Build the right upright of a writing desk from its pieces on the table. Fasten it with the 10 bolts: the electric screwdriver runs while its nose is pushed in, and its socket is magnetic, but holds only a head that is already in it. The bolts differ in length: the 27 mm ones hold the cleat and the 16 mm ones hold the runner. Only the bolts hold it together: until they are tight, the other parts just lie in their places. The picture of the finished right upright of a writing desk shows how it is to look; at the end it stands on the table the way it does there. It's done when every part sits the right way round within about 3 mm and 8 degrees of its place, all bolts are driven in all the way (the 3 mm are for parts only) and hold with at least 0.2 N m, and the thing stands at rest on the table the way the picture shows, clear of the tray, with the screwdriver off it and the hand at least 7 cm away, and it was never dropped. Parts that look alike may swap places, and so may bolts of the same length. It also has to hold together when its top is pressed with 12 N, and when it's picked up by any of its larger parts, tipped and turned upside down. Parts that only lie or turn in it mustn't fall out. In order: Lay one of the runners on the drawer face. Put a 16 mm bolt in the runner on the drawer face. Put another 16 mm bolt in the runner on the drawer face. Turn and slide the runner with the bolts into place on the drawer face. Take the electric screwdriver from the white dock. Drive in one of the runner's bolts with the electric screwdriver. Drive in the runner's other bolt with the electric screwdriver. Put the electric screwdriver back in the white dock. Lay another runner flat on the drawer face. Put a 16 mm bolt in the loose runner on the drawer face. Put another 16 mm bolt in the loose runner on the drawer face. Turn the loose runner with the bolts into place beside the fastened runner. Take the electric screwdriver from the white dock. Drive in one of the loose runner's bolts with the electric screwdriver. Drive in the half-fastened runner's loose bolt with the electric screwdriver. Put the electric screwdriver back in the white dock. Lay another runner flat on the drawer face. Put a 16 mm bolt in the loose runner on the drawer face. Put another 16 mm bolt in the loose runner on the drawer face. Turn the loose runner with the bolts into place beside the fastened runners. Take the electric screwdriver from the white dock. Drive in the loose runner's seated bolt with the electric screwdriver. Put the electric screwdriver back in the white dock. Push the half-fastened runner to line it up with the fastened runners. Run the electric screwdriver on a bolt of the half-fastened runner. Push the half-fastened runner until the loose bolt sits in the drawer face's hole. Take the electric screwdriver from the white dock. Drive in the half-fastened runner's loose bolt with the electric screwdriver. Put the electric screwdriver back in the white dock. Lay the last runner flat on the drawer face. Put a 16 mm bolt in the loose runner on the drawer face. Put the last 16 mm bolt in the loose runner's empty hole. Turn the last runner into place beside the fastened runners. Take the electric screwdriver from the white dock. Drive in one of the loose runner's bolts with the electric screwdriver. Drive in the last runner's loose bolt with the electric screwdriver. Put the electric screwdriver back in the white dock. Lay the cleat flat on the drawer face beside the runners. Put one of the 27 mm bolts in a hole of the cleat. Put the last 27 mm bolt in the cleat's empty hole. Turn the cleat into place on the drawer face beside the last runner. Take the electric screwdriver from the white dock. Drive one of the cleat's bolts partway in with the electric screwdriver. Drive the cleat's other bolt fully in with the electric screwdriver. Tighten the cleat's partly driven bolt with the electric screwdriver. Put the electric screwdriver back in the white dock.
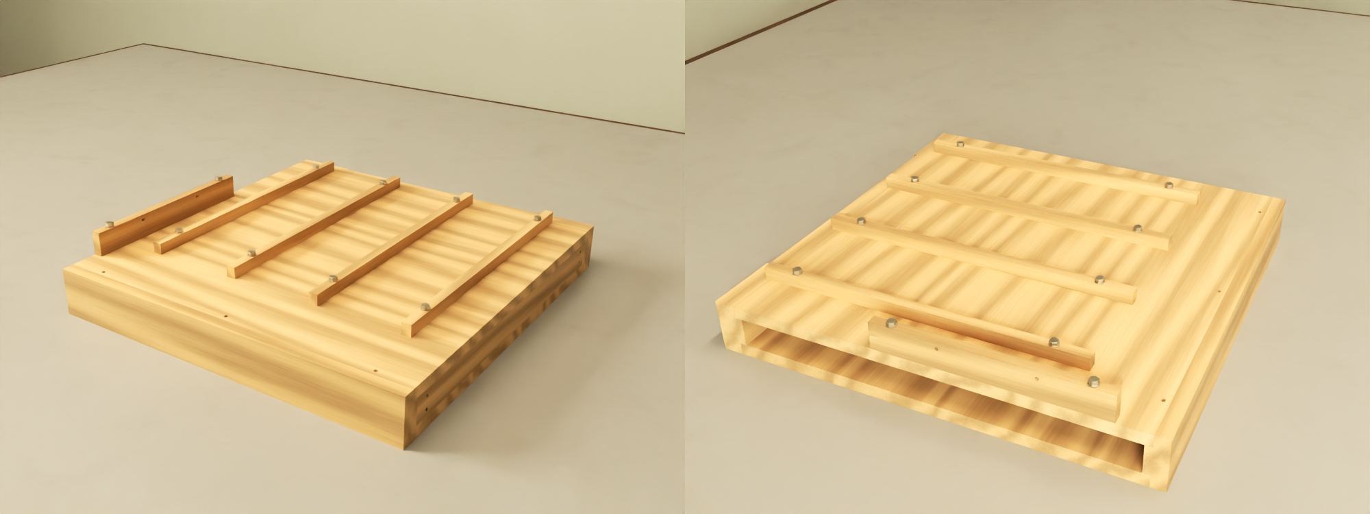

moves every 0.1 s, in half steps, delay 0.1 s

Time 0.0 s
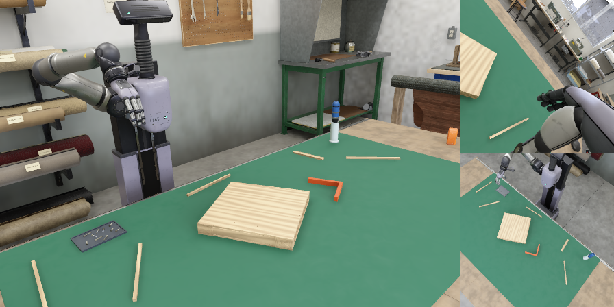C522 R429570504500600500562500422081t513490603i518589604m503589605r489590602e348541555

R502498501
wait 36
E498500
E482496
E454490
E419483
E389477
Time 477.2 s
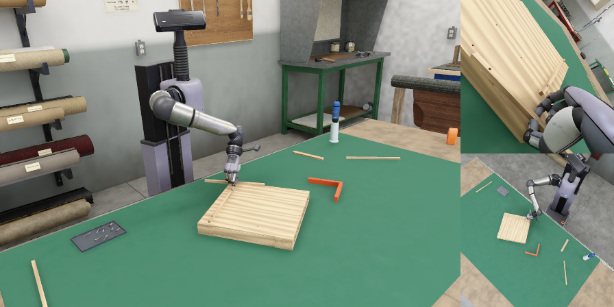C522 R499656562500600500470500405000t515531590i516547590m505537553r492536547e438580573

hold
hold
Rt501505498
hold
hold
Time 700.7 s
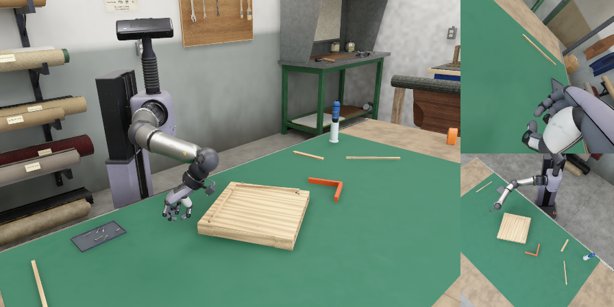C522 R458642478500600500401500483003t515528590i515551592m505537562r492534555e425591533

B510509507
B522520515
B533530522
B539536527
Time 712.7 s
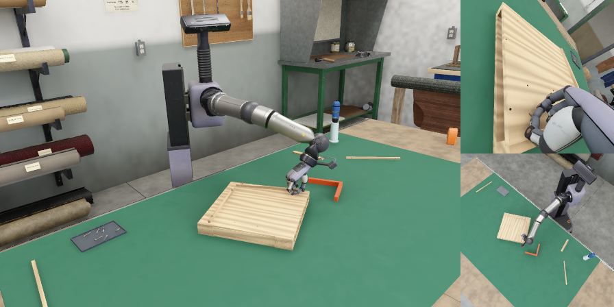C522 R555656538500600501408500460000t515535588i516546590m505538552r492536547e520592594

hold
hold
hold
hold
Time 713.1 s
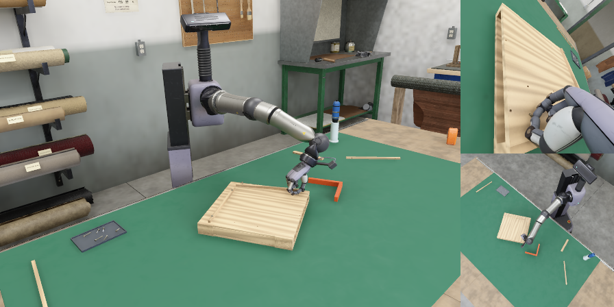C522 R555656537500600500408500461000t515535589i516546590m505538552r492536547e522590596

Rt501504499i500495498
Rt501503499i500496499
Rt501502499i500497499
R499498502t501501500m500500501
R499496502i500499499
R499490502t500501500i500499500m500499502r500500501
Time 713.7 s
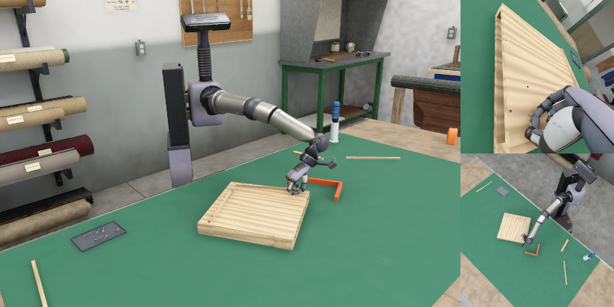C522 R555656537500600500408500461000t515535589i516546591m505538553r492536547e522590596

R498484504m500499502r500500502
R496476503m500499503r500499502
R496472503r500499502
R496472503
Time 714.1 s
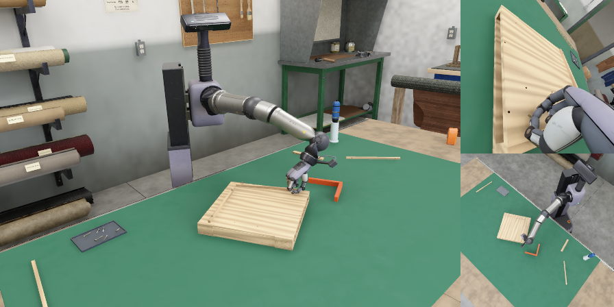C522 R555654537500600500408500461000t515534589i516546591m505537555r492535549e521589595

R497478501m500500502r500500501
Rr500500501
hold
hold
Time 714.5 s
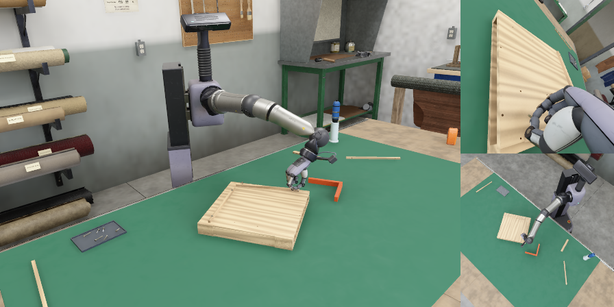C522 R554651537501600500408501461000t515535589i516546591m505536557r492535550e520587595

hold
R498498504r500500501
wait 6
Rt500500501m500500501
hold
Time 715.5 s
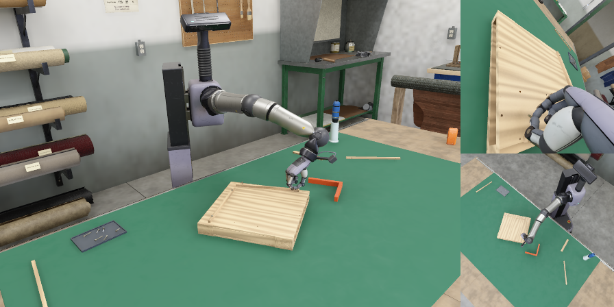C522 R554651537500600500408500461000t515534589i516546591m505536557r492535552e520587595

hold
Rt500501499
Rt500501499
hold
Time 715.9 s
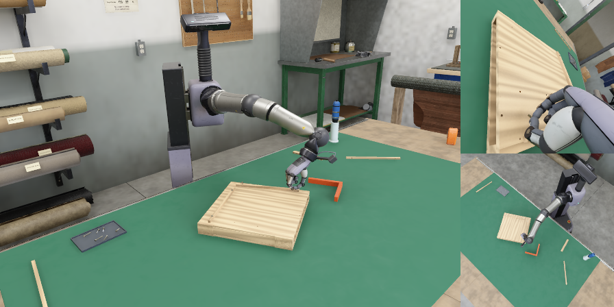C522 R554651537500600500408500461000t515534590i516546591m505536558r492535552e520587595

hold
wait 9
R499496502
R502474505500498500500
R504450509500494500500
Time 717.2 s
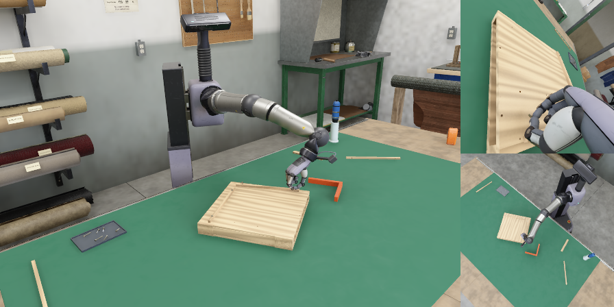C522 R554651537500600500408500461000t515534590i516546591m505536558r492535552e520587595

R513446515502484501500
R519460521502474501500
R527476527503468504500
R532488530503464504500
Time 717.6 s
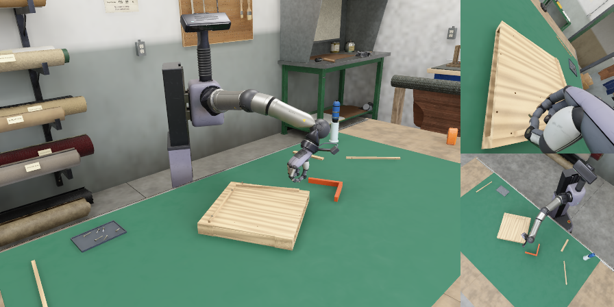C522 R557644539500600501412500453000t515534590i516546591m505536558r492535552e518582595

R534494530503464504500
R533496532504462502500
R531496531504462502500e494488499
R531498531505462503500
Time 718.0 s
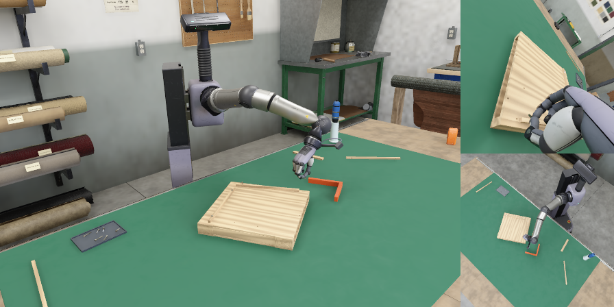C522 R562643544498600502423500436000t515534590i516546591m505536558r492535552e518578595

R531498531505462503500
R531500531503462504500
R531498531503462504500
R531498531503462504500
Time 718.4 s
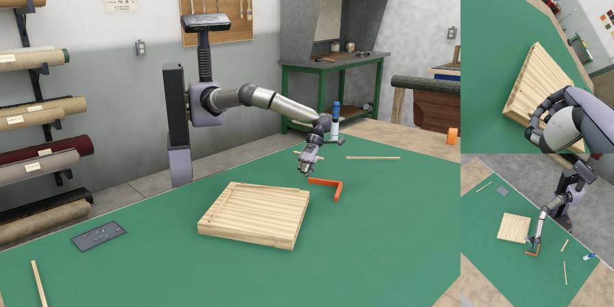C522 R567643548495600504438500422000t515534590i516546591m505536558r492535552e517576596

R531496531503464504500
R531496531503464504500
R531496531503462504500
R532496530503462504500
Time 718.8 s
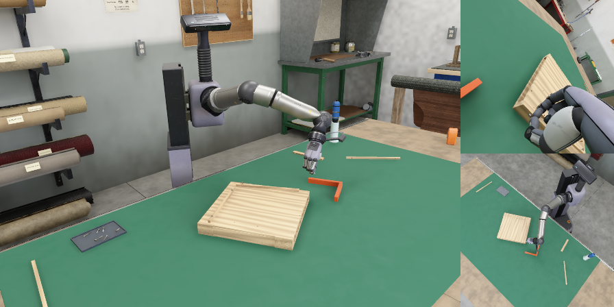C522 R572643553492600504455500411000t515534590i516546591m505536558r492535552e517574597

R532496530502462505500i500498499e504494502
R534496530500462504500
R533498532500462504500
R533498532501462503500t500501500
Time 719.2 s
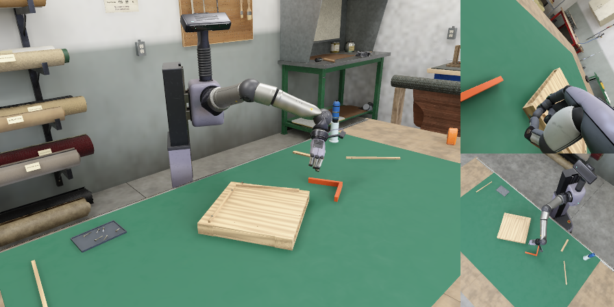C522 R577642558489599503474500403000t515534590i516546591m505536558r492535552e518572597

R533496532503462504500
R533496532503462504500
R533496532500462504500
R532498534500462504500
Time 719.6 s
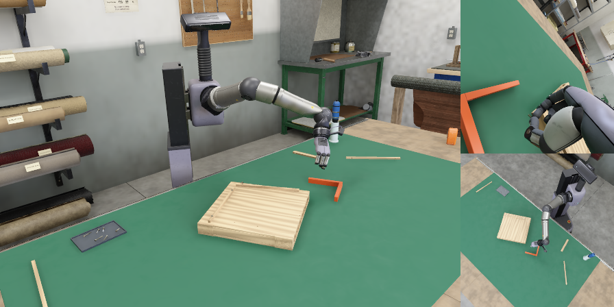C522 R582642562486599501495501400000t515534590i516545591m505536558r492535552e519571598

R532498534500464504500
R530498533500464504500
R530498533498462504500e504500504
R530496533497462505500
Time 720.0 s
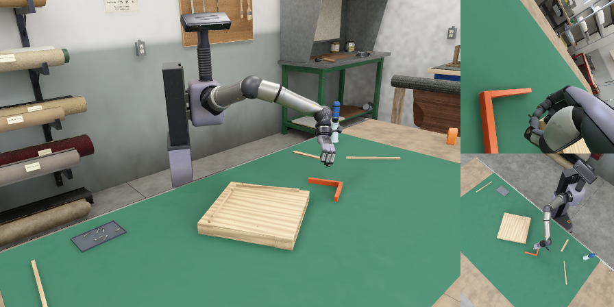C522 R587642567483599498515500401000t515534590i516545591m505536558r492535552e520570600

R530496533498462504500
R530496533498462504500
R529498530498462504500
R529498530498462504500
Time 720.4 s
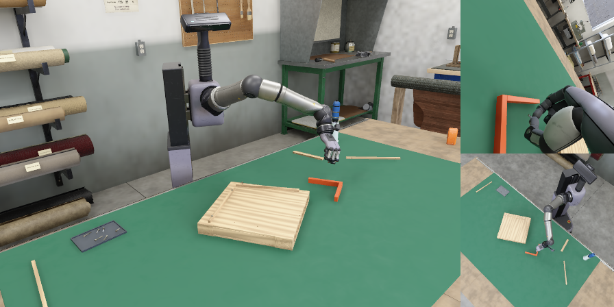C522 R592642572482598493535500407000t515534590i516545591m505536558r492535552e521569601

R529498532497462505500
R530498533497462505500
R530498533498462504500
R530498533498462504500e507504504
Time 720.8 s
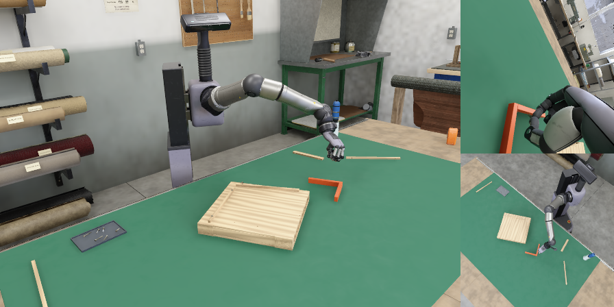C522 R597642577481597488554500416000t515534590i516545591m505536558r492535552e522568602

R530498533496462503500
R531498531496462503500
R531498531496464503500
R530498533496464503500
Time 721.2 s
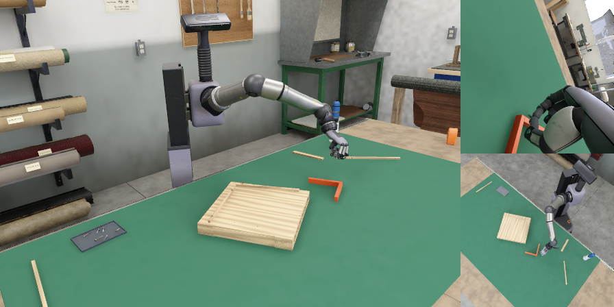C522 R602642581482597483570500429000t515534590i516545591m505536558r492535552e523569603

R530496533496462503500
R530496533496462503500
R531496531496462503500
R531498531496462503500
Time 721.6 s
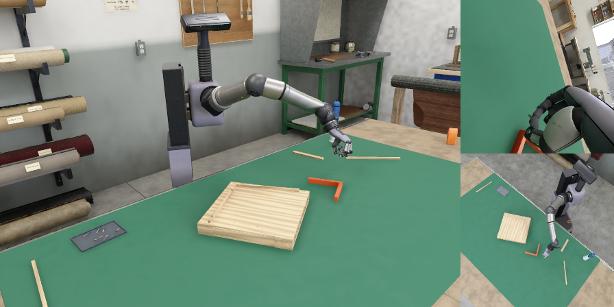C522 R607642586485596477583500444000t515534590i516545591m505536558r492535552e524569605

R529498530496464503500e508510502
R527498527496468503500
R520498519497478501500
R510498512498486499500
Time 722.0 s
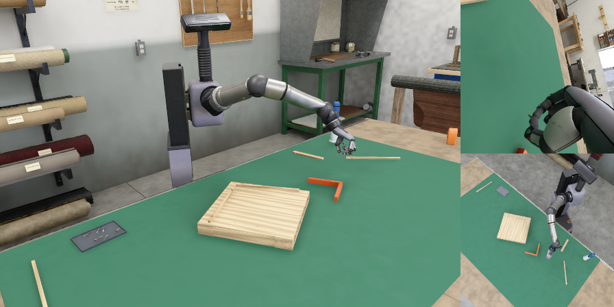C522 R612642590488595473592501461000t515534590i516545591m505536558r492535552e526570606

hold
Ri500499500
hold
hold
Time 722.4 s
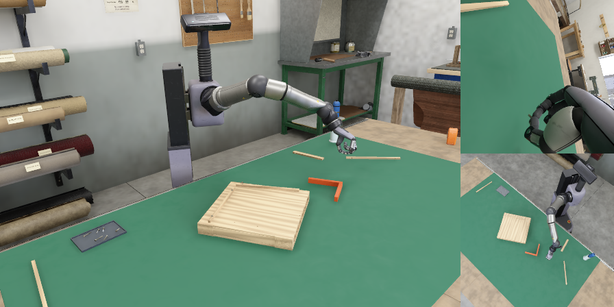C522 R613642591489595472594500465000t515534590i516545591m505536558r492535552e526570606

hold
B497498500
B490494500
Ri500498499 B480489500
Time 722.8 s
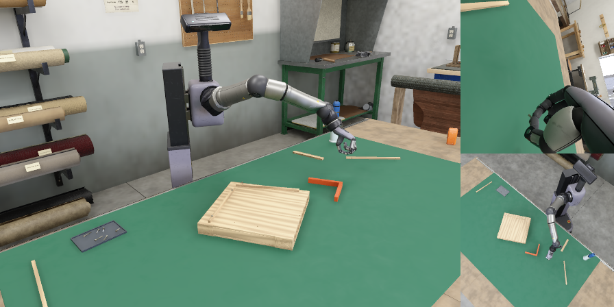C522 R613642591489595472594500465000t515534590i516546591m505536558r492535552e526570605

B471483500
B462478500
B455473500
B449470500
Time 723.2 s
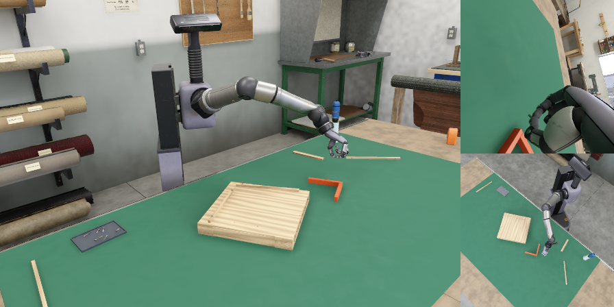C522 R600642581489595472594500465000t515534590i516545591m505536558r492535552e515570597

B445468500
B443467500
B443467500
B445468500
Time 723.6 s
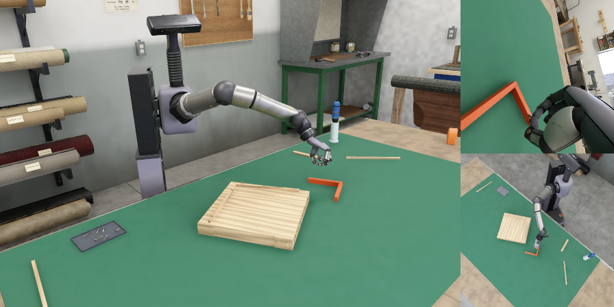C522 R578642563489595472594500465000t515534590i516545591m505536558r492535552e494570580

B448470500
B452472500
B459476501
B467481501
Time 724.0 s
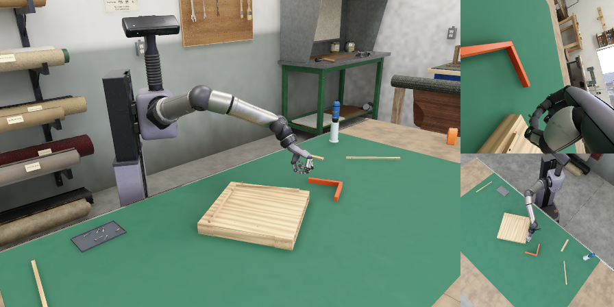C522 R558642547490595472594500465000t515534590i516545591m505536558r492535552e474570563

B476486500
B486491500
hold
hold
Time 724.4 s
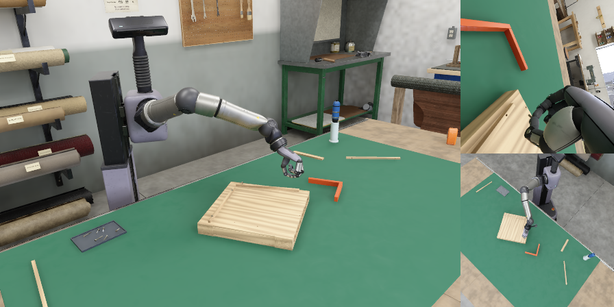C522 R550641540490595472594500465000t515534590i516545591m505536558r492535552e464570555

hold
hold
hold
R498498499
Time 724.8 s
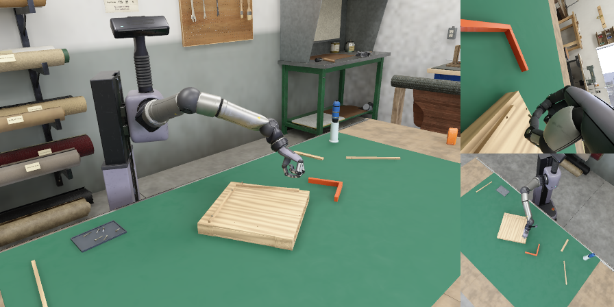C522 R551642541489595472594500465000t515534590i516545591m505536558r492535552e464570555

hold
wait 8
R497504501497500501500
R496516500492502503500
R495528502487502504500
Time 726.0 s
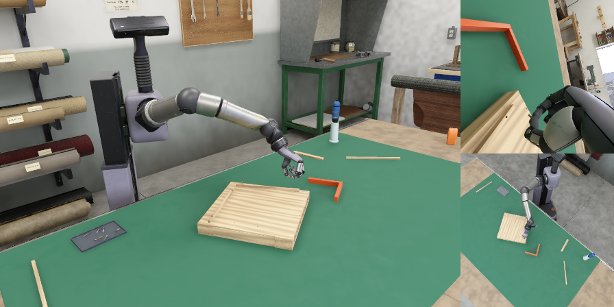C522 R551642541489595472594500465000t515534590i516545591m505536558r492535552e464570555

R496532504481502506500
R497532505479500507500
R499526506478500509500
R500520504481500506500
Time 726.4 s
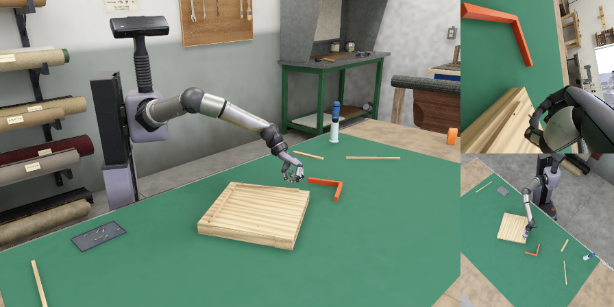C522 R550647540486592464593500465000t515534590i516545591m505536558r492535552e467570558

hold
hold
hold
hold
